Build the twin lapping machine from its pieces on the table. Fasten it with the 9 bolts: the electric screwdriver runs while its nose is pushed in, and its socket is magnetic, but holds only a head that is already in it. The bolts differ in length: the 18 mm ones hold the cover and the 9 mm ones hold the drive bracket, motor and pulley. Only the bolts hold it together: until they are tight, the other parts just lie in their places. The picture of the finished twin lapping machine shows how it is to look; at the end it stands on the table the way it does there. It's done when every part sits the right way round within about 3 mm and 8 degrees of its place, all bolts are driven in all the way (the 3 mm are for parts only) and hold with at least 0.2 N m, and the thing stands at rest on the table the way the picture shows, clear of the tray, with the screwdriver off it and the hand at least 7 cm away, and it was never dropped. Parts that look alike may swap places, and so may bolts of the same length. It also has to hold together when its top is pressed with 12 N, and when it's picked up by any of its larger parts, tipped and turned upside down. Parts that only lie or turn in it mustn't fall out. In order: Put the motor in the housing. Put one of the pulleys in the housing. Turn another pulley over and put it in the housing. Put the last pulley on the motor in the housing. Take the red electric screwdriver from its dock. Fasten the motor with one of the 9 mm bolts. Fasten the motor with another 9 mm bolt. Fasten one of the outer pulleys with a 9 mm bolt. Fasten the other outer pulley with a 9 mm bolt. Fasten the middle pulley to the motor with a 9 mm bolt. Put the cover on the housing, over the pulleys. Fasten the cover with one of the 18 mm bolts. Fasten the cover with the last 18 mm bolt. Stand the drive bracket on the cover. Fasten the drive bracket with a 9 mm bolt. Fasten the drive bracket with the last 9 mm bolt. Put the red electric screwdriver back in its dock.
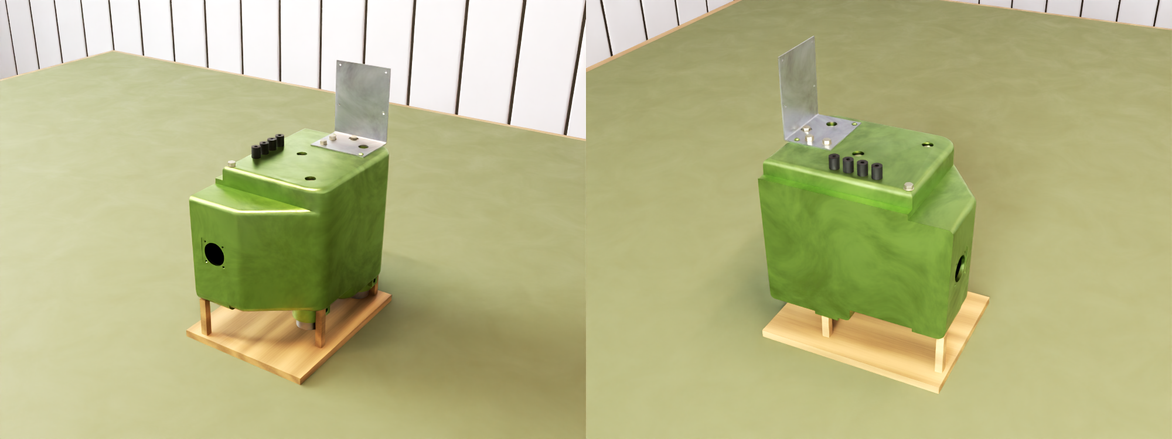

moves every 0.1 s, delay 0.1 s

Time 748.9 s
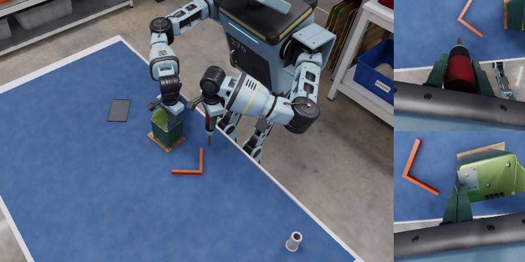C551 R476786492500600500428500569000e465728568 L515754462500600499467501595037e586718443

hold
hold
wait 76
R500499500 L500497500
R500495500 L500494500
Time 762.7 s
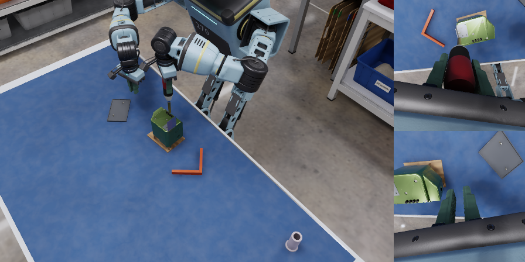C551 R435773525500600501416500555014e424722601 L474738493500600499468501595037e547703475

R494510508500481500500
R494510507500481500500
R494510507500481500500
R494511508500481500500
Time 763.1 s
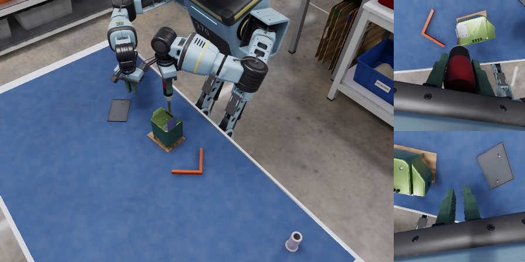C551 R432778528500600501404500529014e421724604 L474738493500600499468501595037e547703475

R494512508500481500500
R495512508500481500500
R495511508500481500500
R495510508500481500500
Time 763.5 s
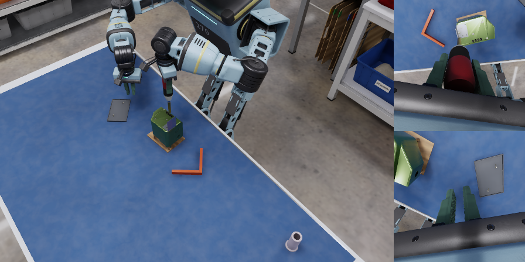C551 R429783531500600501400500501014e419727607 L474738493500600499468501595037e547703475

R495511507500481500500
R495511508500481501500
R494511508500481501500
R494511507500481500500
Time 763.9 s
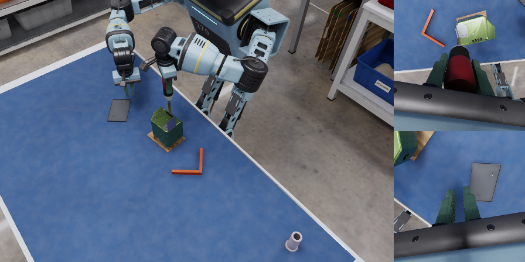C551 R427787535499600501404500472014e417729611 L474738493500600499468501595037e547703475

R495511507501481500500
R495511507501481500500
R495511507500481500500
R494511508500481500500
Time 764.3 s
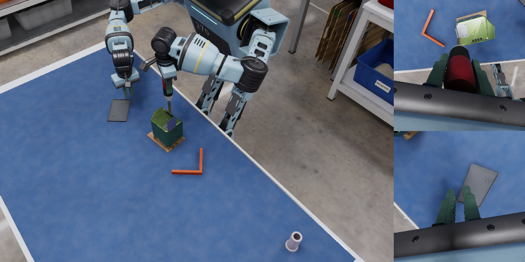C551 R424792537499600501416500446014e416731613 L474738493500600499468501595037e547703475

R495511508500481500500
R495511508500481500500
R494510507500481500500
R493510507500481500500
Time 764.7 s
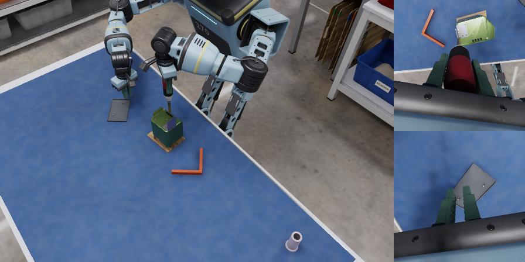C551 R422797541499600501435500424014e415733616 L474738493500600499468501595037e547703475

R494512507500481500500
R495512507500481500500
R495511507500481500500
R494511507500481500500
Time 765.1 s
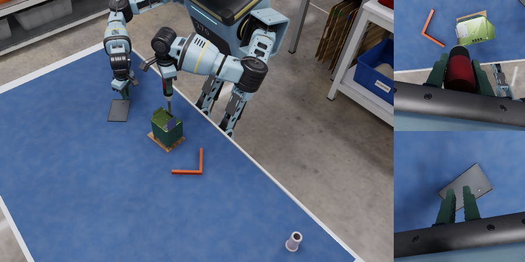C551 R419802543499600500459500409014e414735619 L474738493500600499468501595037e547703475

R494511507500481500500
R495511507500481500500
R495511507500481500500
R495511508501481500500
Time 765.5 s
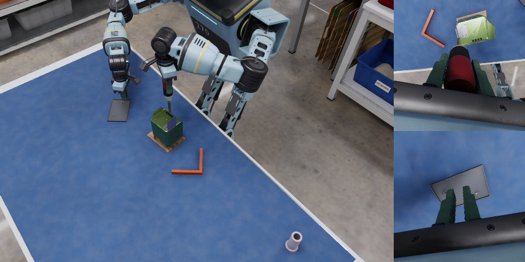C551 R417807546499600500487500401014e413737622 L474738493500600499468501595037e547703475

R494511509500481500500
R495511508500481500500
R495510508500481500500
R495510508500481500500
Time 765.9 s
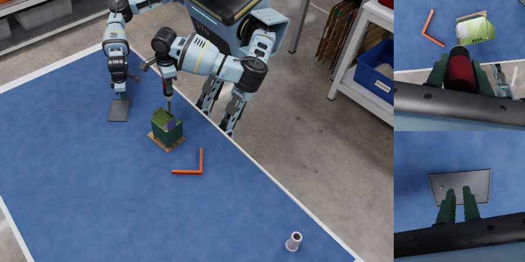C551 R414811549499600500512500401014e413738624 L474738493500600499468501595037e547703475

R495511508500481500500
R494512507500481500500
R494512506500481500500
R494512506500481500500
